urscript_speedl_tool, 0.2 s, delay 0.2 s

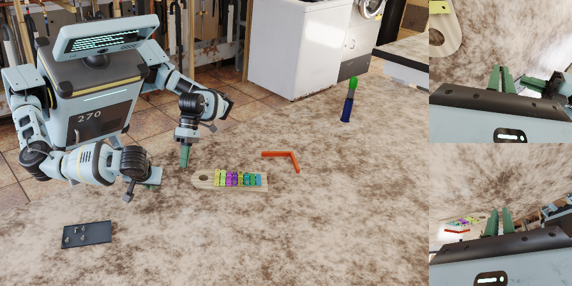R -184 798 1021, 11 83 54, -99 3 16, 10. L -83 775 1117, -11 87 -49, -33 -49 -80, 7. Base. Camera 915, 1 53 85, 100 -3 0

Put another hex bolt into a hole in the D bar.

speedl(in_tool([0.102, 0.174, -0.009, -0.05, 0.46, -0.15]), a=5) # right
rq_move(231) # right
speedl(in_tool([0.114, -0.095, 0.017, 0.42, -0.02, -0.28]), a=5) # left
rq_move(255) # left
set_base([0.000, 0.000, 0.00])
